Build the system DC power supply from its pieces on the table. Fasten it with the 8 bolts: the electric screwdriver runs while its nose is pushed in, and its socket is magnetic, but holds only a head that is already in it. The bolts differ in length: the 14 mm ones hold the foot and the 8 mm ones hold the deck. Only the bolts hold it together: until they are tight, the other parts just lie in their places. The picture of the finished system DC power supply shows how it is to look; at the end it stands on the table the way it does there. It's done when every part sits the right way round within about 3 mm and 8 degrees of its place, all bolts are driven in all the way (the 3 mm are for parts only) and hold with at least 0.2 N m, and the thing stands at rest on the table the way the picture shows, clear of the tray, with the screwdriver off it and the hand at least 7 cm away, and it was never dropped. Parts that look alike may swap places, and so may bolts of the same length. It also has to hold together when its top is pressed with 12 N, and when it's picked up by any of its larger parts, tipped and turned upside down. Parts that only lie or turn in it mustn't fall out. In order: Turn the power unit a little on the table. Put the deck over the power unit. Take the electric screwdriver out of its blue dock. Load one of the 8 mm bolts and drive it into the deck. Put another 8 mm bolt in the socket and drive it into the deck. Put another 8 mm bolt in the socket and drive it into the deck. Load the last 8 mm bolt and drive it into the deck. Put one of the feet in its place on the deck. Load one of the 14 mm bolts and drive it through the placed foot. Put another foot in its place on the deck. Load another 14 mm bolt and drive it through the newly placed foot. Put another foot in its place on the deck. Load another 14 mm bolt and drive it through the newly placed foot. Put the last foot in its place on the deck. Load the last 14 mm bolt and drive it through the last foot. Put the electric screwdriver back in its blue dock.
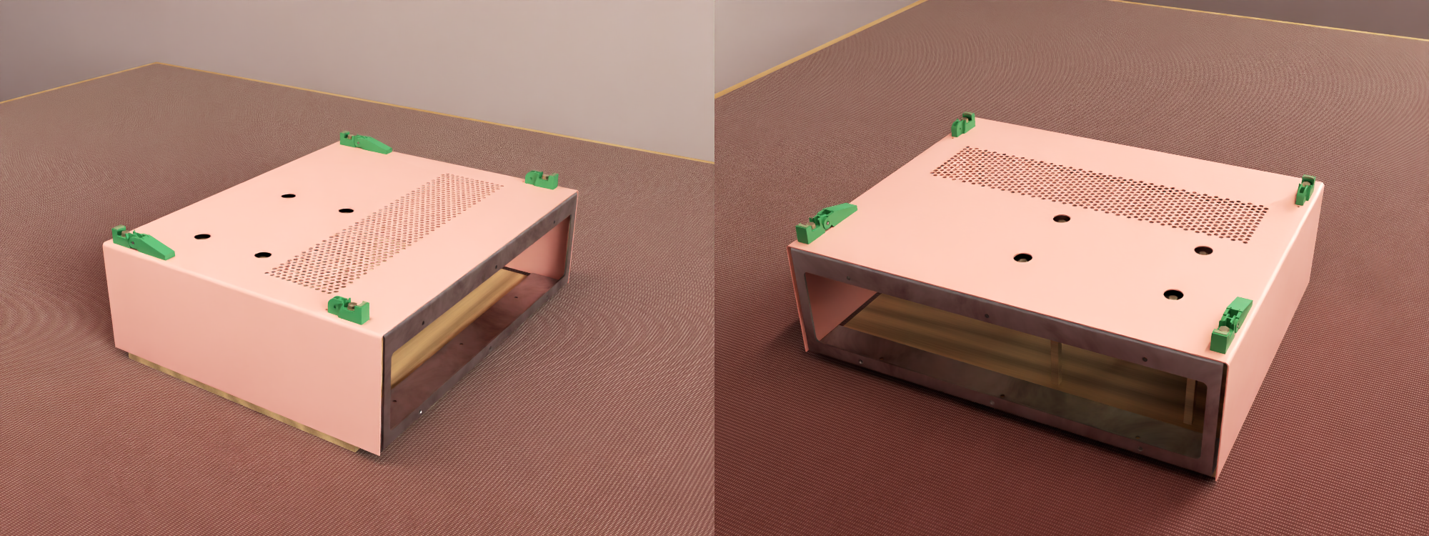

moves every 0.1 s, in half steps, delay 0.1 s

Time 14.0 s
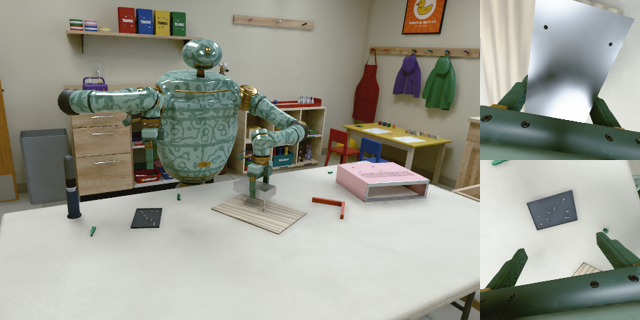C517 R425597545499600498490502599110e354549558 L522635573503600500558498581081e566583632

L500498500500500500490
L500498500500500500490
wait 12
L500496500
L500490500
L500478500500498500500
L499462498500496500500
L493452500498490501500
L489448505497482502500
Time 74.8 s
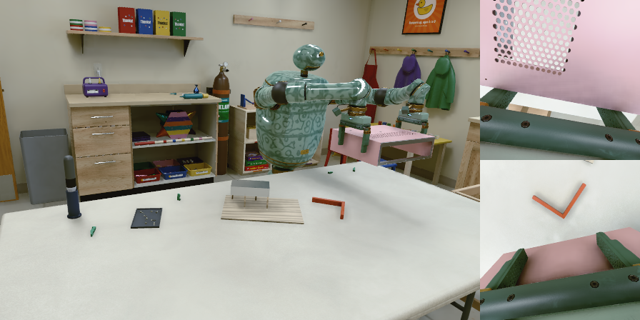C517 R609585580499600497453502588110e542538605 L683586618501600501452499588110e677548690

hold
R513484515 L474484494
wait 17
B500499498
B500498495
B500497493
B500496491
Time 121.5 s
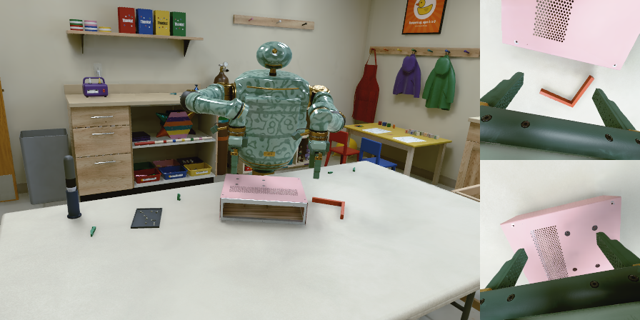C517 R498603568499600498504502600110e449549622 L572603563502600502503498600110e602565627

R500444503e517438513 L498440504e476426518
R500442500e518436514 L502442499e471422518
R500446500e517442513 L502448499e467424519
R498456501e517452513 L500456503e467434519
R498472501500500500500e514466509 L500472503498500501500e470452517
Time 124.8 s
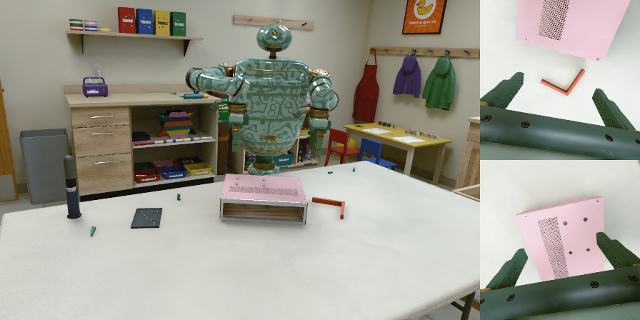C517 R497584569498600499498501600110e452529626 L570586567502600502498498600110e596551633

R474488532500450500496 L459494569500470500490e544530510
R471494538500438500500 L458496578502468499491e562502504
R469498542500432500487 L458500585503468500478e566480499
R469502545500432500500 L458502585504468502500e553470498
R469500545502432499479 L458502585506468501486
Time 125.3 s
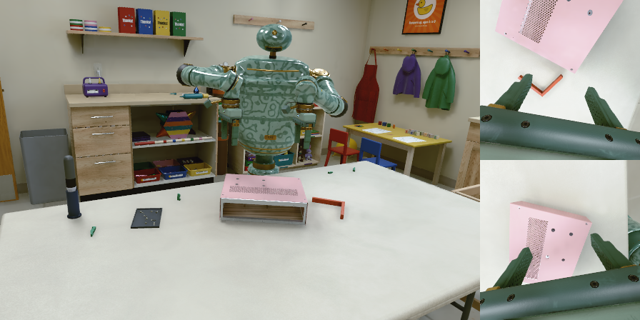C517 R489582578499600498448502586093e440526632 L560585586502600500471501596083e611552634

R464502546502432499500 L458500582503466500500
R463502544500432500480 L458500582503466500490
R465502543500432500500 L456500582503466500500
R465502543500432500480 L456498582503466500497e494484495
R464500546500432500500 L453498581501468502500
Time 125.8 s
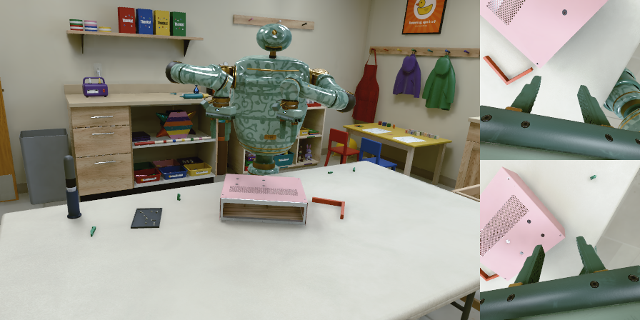C517 R479583589501600497408502538037e428525641 L548586607502600501443500582056e613547634

R464500546501430502483 L455498577501470502500
R465500547501430502500 L463496569503472500500
R465502547502432499494 L473494554503476500500
R466504545502432499500 L480496537500484500500
R465504543500432500500 L486496522500492500500
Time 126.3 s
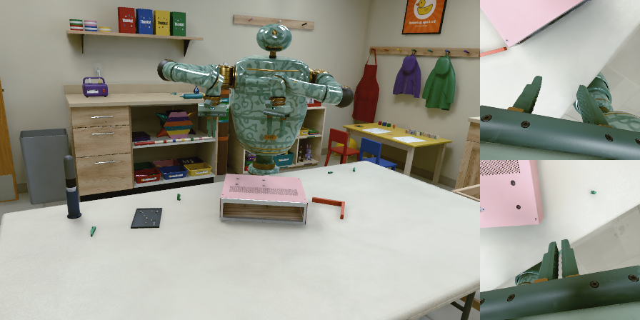C517 R470584600502600498403502476008e417524652 L539585624501600501425500566056e609542632

R466502542501432502500
R468498541501434502500
R471498538500440500500
R478498531500452500500
R484498522501466502500
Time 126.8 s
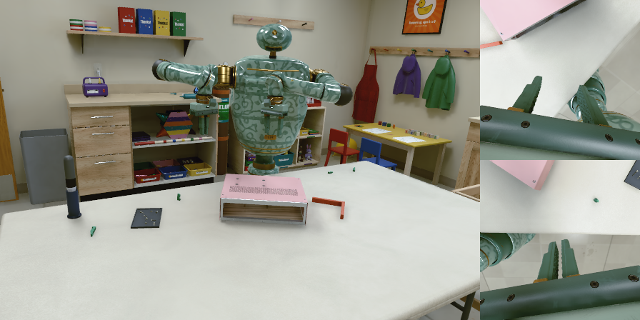C517 R462584610502600499433501426008e410525663 L538585626501600502423499564056e609541632

R491498511501480502500
hold
R500500503
hold
hold
hold
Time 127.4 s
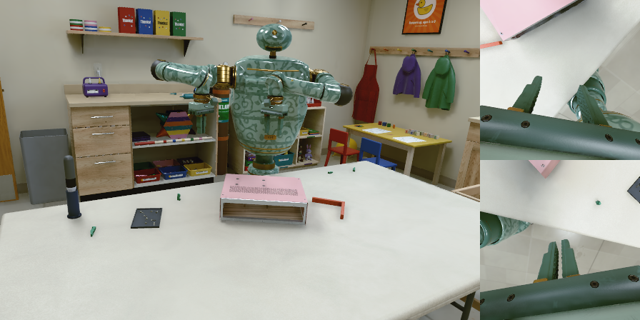C517 R460584613501600500443501418008e409525664 L538585626501600502423499564056e609541632

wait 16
B500499500
B500497501
B501493502
B502489502
B502486503
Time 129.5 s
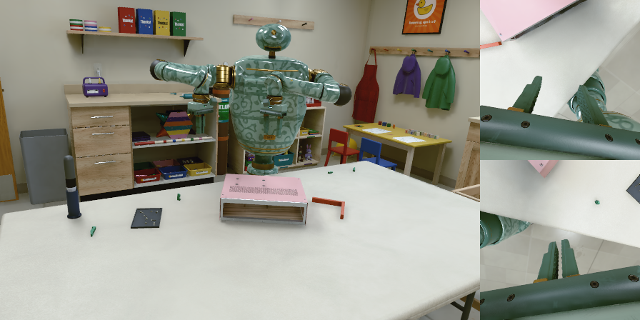C517 R458584612501600500443500418008e407525663 L536585625501600502423499564056e606541632

B502483504
B502479505
B503475506
B504472506
B504469507
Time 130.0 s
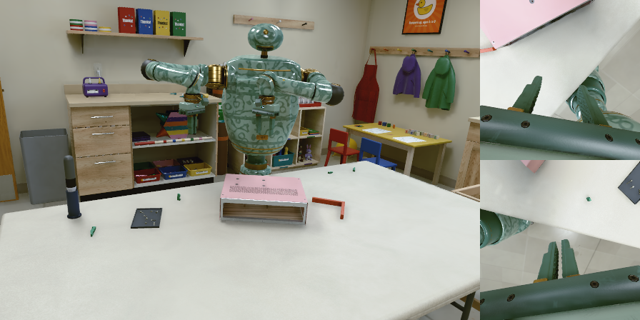C517 R448584608501600500444500417008e396525658 L526585623501600502422499562056e596541631

B504466508
L500500503500498500500 B505463509
L498500501 B505460509
B505458509
B506455510
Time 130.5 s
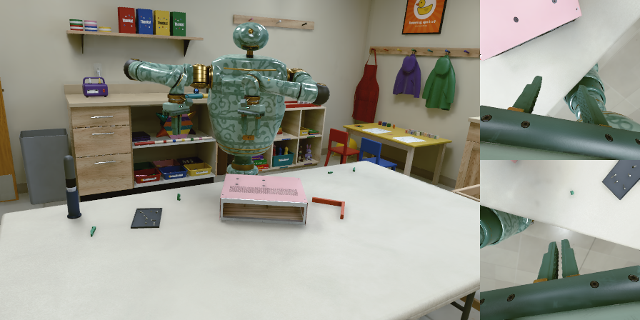C517 R432584601501600500447501415008e378525650 L509585618500600502419499559056e579541628

B507452511
B507450512
B507448512
B507446512
B507444513
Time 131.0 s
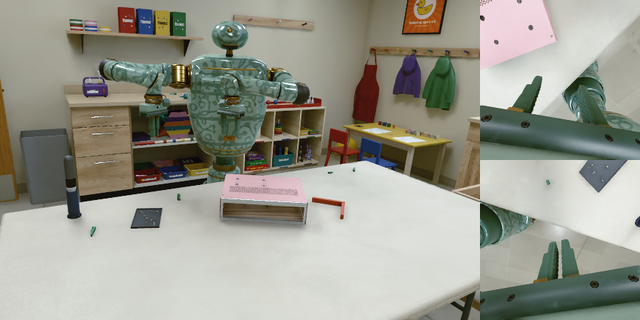C517 R411584590501600500451501413008e355525637 L487585611500600502417499556056e557541624

B508443513
B508441514
B508440514
B508439514
B508438514
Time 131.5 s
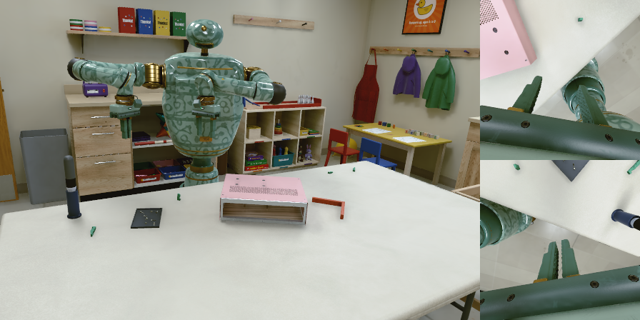C517 R387584577502600500455501411008e329525621 L462585602500600502414499551056e531541618

B509437514
B509437514
B508437515
B508437515
B509437514
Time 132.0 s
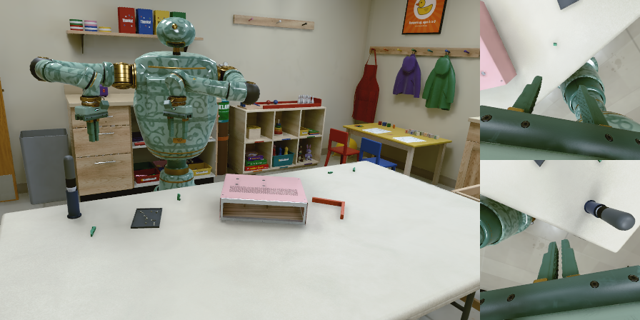C517 R362584562502600500460501408008e301525602 L435585590500600502412499547056e503541611

B509437514
B508437514
B508438514
B508440514
B508441514
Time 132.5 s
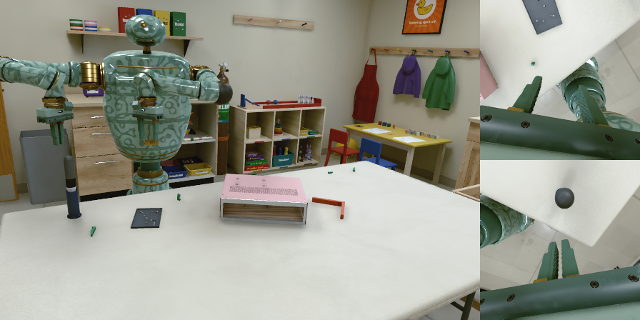C517 R338584545502600500465501406008e275525582 L409585578500600502409499542056e477541601

B508442514
B508444513
B507446512
B507447512
B507449512
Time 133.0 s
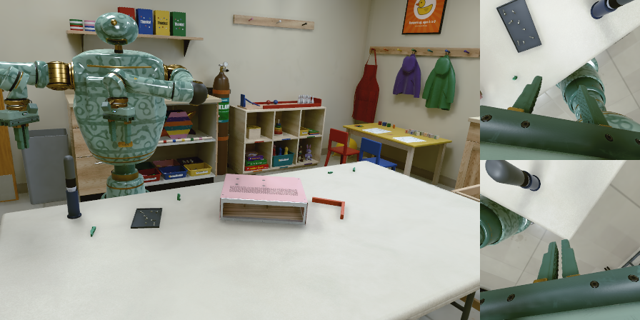C517 R317584529502600500470501405008e253525563 L387585565500600502407499538056e453541592

B506452511
B506454510
B506457510
B505459510
B505462509
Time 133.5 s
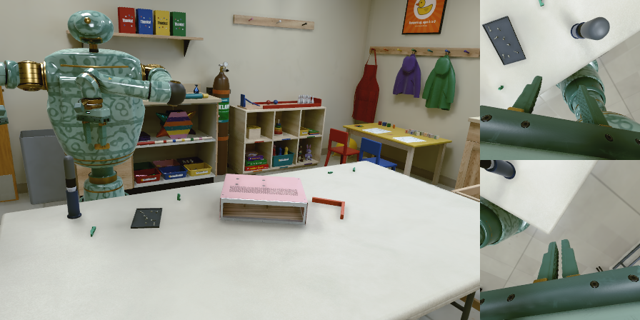C517 R301584515502600500473501404008e236525547 L370585554500600502406499534056e434541584

B505465508
B504468507
B503471506
B503475506
B503478505
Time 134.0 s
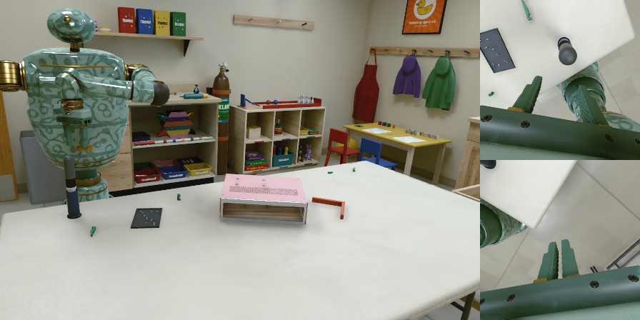C517 R290584506502600500476501403008e224525536 L358585546500600502405499532056e422541578

B503481504
B502485503
B501489503
B501492502
B501495501
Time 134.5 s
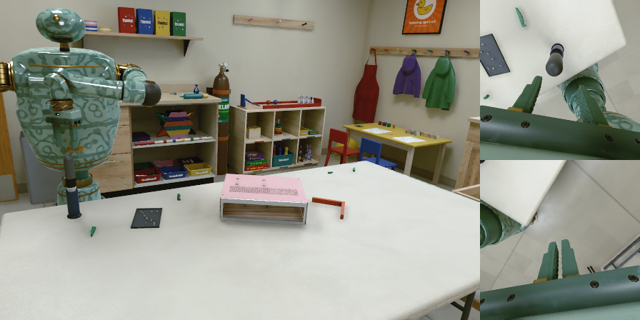C517 R286584501502600500477501403008e219525530 L353585543500600502405499530056e416541575

hold
hold
hold
hold
hold
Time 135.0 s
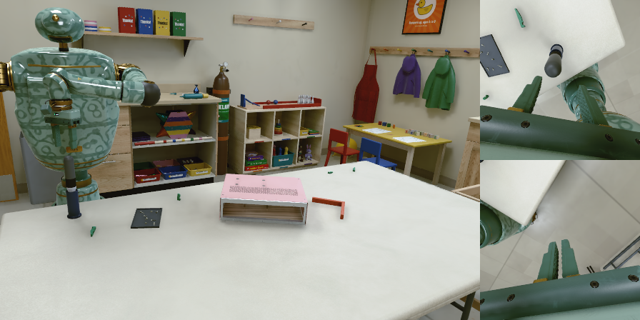C517 R285584501502600500477501403008e219525530 L352585542500600502405499530056e416541574

hold
hold
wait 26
R500502500
R502508499
R505516494500498500500
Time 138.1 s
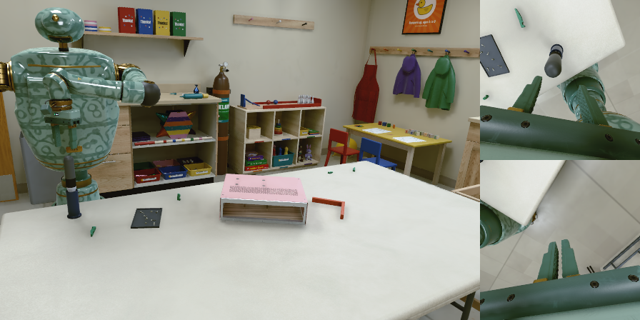C517 R285585501501600500477501403008e219525530 L352585542500600502405499530056e416541574

R512528489
R515536487500498500500
R513540483500498500500
R509536486500496500500
R507526490
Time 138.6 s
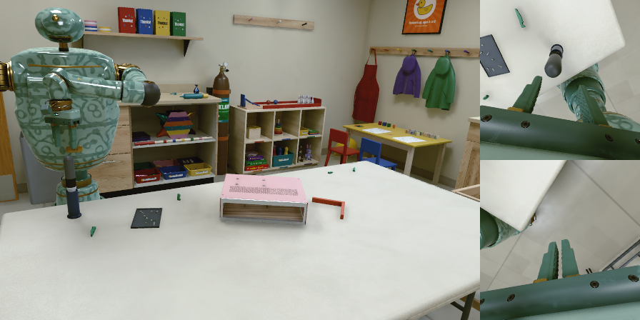C517 R289594497501600501480501402008e223528526 L352585542500600502405499530056e416541574

R505514494
R503506498499500498500
hold
hold
hold
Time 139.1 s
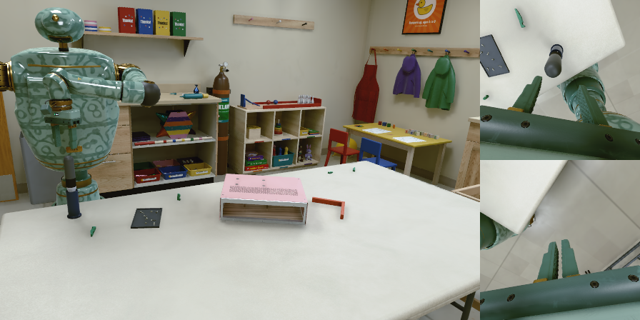C517 R289596496502600500480501402008e224528526 L352585542500600502405499530056e416541574

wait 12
L500500500
L505506496
L509514491500500500503
L514524485
L514534485500502500495
L509544491
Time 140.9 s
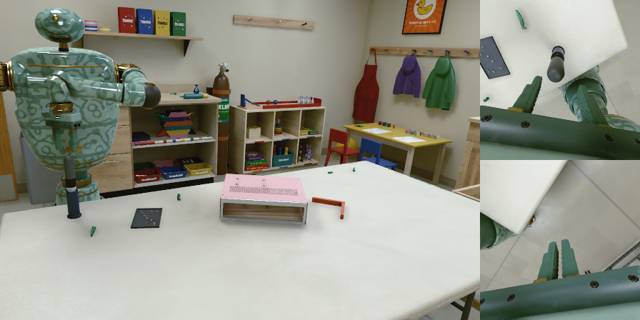C517 R289596496502600500480501402008e224528526 L355589540500600502405499531056e416545575

L502552496500500500491
L500558500e494552512
L498560501497500500496
L500558500
L501552502500500500500
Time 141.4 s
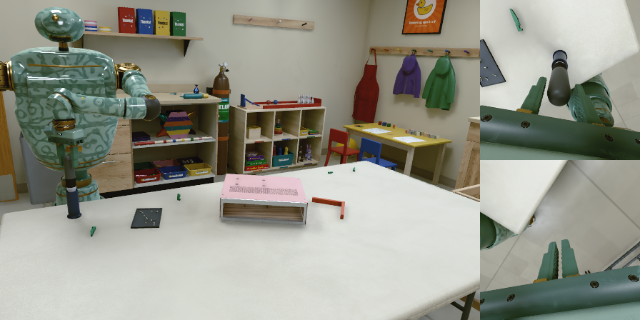C517 R289596496502600500480501402008e224528526 L355603539500600502405500531043e415558578

L500540503
L500526503
L500516503
L501510502498500501503
hold
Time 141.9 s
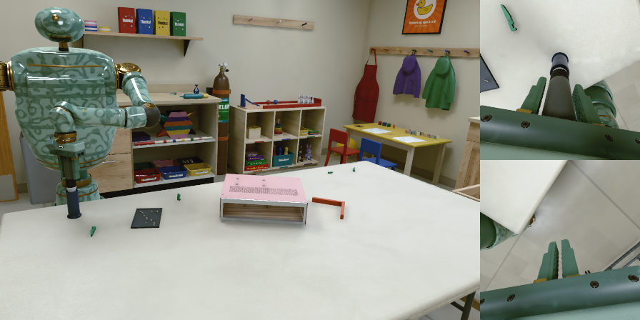C517 R289596496502600500480501402008e224528526 L355612539500600502405499531043e414563580

L500500500500500500497
L498500501500500500490
hold
hold
L501500502500500500464
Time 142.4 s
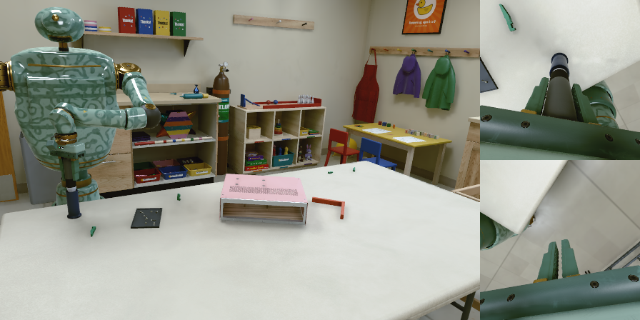C517 R289596496502600500480501402008e224528526 L355612539499600502405499531036e414563580

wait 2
L498500501
hold
L498498501
L497494500500500500500
L498482501
R498498501 L500468500e503484493
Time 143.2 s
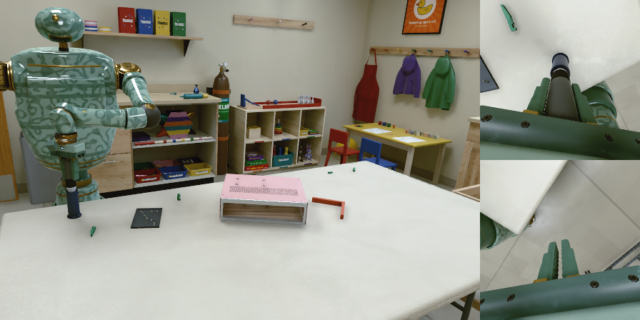C517 R289596496502600501480501402008e224528526 L355611539500600502405499531033e414562579

L500450500
L499436498
L499430498
L499430498
L499432498e502452489
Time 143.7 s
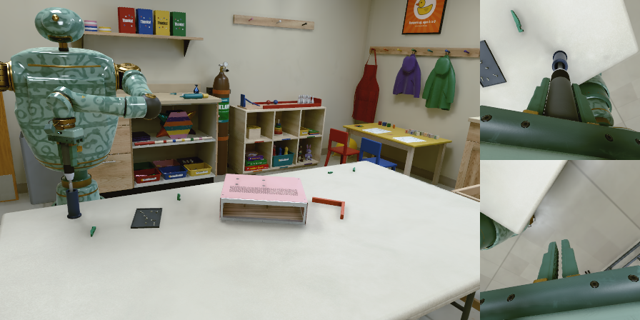C517 R289596496502600501480501402008e224528526 L355596539500600502405499531033e416550576

L500432500
L498444501
L498458501
L500474503
L501488502
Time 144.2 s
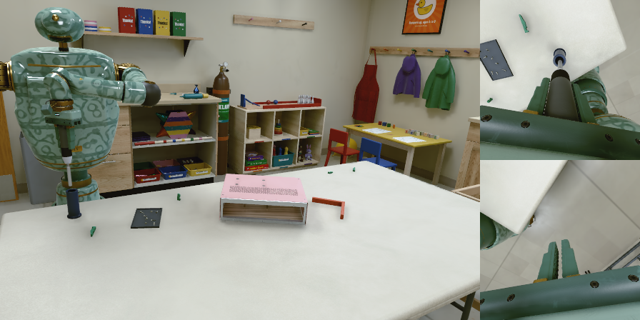C517 R289596496502600501480501402008e224528526 L355583539500600502405499531033e416540574

hold
hold
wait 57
R504502502 L498496501
R512506503500498500500 L498492501
R526514506500494500500 L498486501
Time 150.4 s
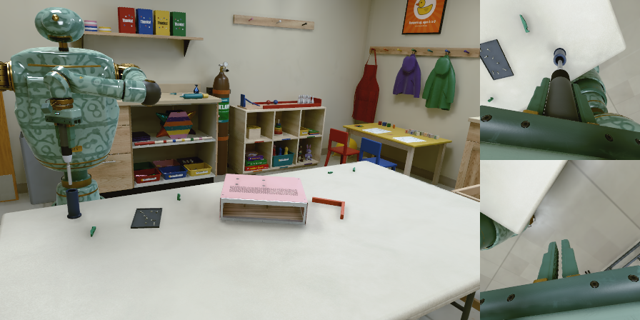C517 R290597496502600501480501402008e225528525 L355583539500600502405499531033e416540574

R543526508500490500500 L500480503
R559536509500488500500 L507476507
R572542507500486500500 L520474510
R580544508499484498500 L537478517e533492518
R581546510499482498500 L556486526
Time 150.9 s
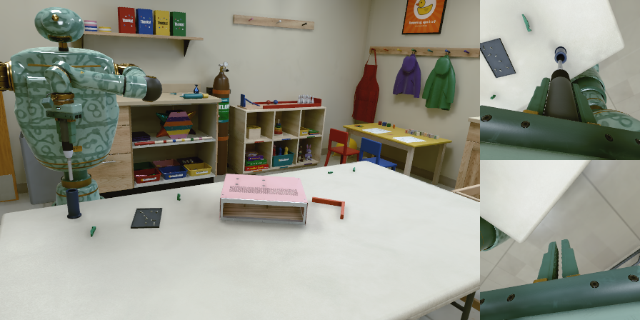C517 R304605498501600501490501400008e239532517 L358578540500600501405499531033e420536576

R581548510499482498500 L571492533
R580548508499482498500 L581492537
R576548509497484500500 L584494540e566504563
R569542507497486500500 L583496539
R554532506499490498500 L581498537
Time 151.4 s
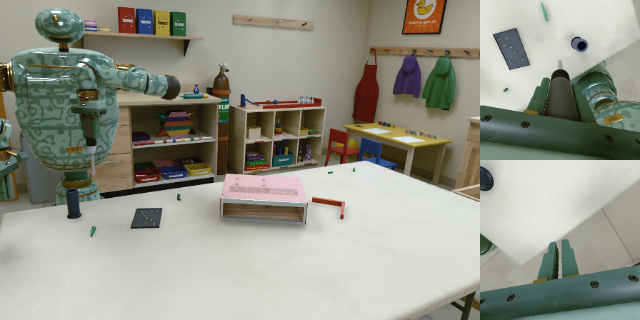C517 R326618500501600501506501400008e260539512 L377576549499600501405499531033e437537591

R535522504499492498500 L579500537
R520512503 L575498539e547510572
R508504501 L578498542
L579498544
L581496543
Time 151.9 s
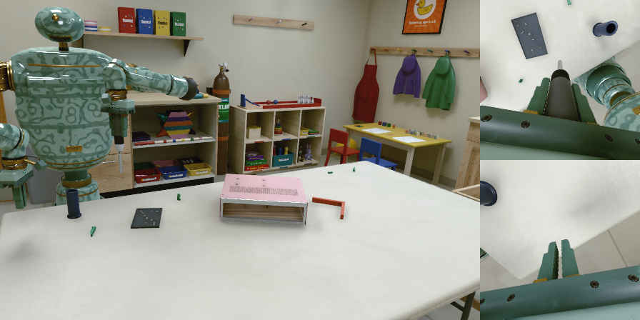C517 R333623501501600500511500401008e266542511 L399576559500600501405499531033e450538611

L577494541500500500500
L569494537
L556496529e514506557
L539498519
L523496511
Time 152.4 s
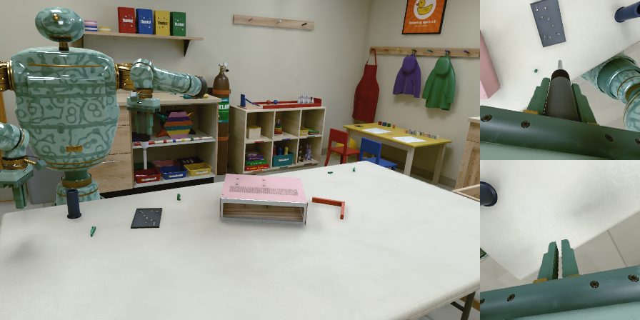C517 R333623501502600500511500401008e265542511 L416576568499600501405499531033e455539628

L509496506
hold
hold
hold
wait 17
B500504500
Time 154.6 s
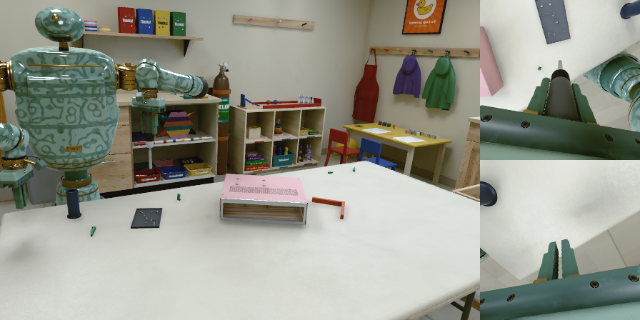C517 R333623501502600500511500401008e265542511 L418576569500600501405499531033e455539629

B500512501
B501521501
B501529501
B501536502
B501543503
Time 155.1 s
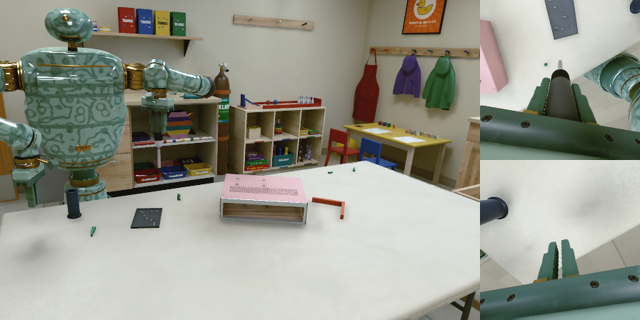C517 R344623506502600500511500401008e277542516 L429576574500600501405499531033e466539634

B501549503
B501553502
B501557503
B501559503
B501560503
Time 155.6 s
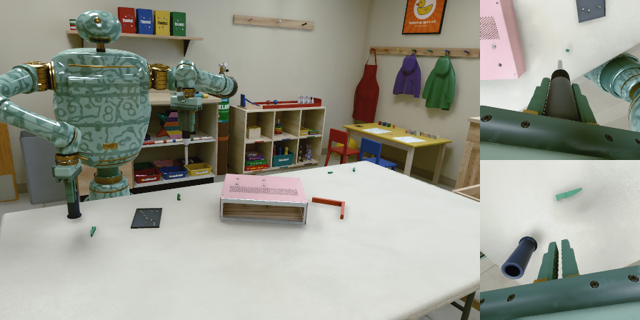C517 R371623518502600500512500401008e304542528 L456576588500600501405499530033e492539648

B501559503
B501557503
B501554503
B501549503
B501543502
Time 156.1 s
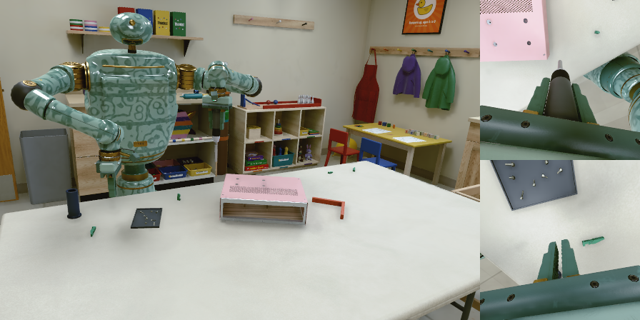C517 R399623532501600500513500401008e332542540 L483576602499600501404499529033e518539663

B501537502
B501530502
B501521501
B500512501
hold
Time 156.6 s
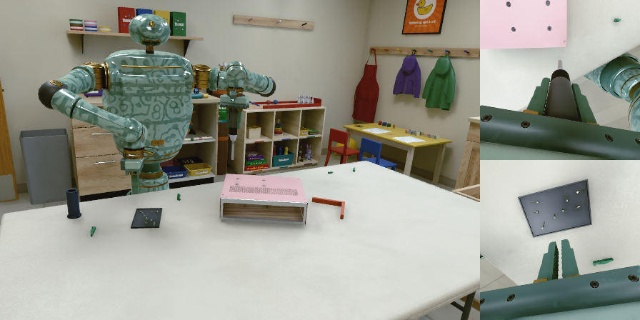C517 R413623538501600500514500401008e345542546 L496576609499600501404499528033e530539670

hold
L497496500499500498500
hold
R501498502
hold
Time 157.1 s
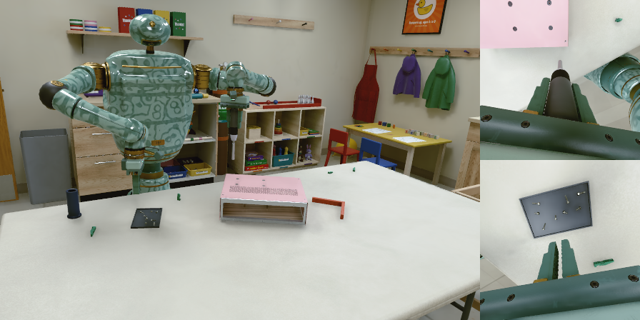C517 R413623538502600500514500401008e345542547 L496576609500600501404500528033e531539670

hold
hold
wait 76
R500494500
R501488502
R503486500500506500500
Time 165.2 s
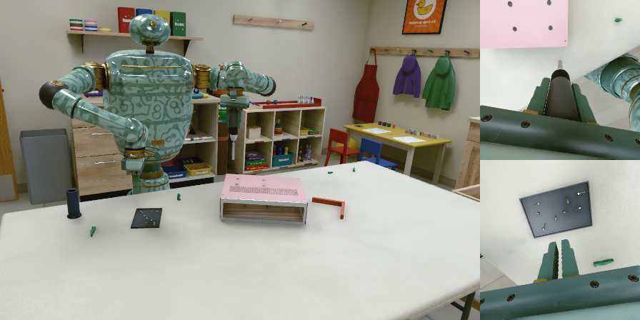C517 R413622538502600500514500401008e345541546 L496576608500600501404500528033e531539670

R502488496500516500500
R506498491500532500500
R509512489500546500500
R514528485500558500500
R515540484500568500500
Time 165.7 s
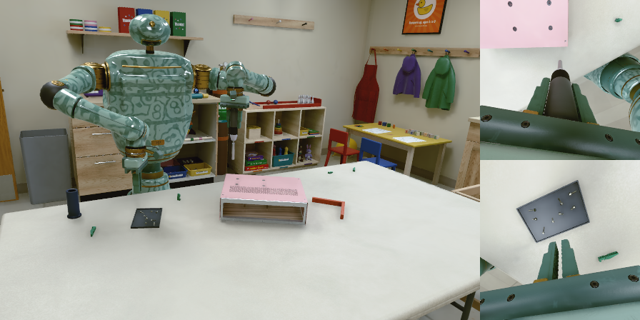C517 R414622536502600500487501401008e347544547 L496576608500600501404500528033e531539670

R517544485499572498500
R517544485499572498500
R515542484499568498500
R513542483498562501500
R511540487498550501500
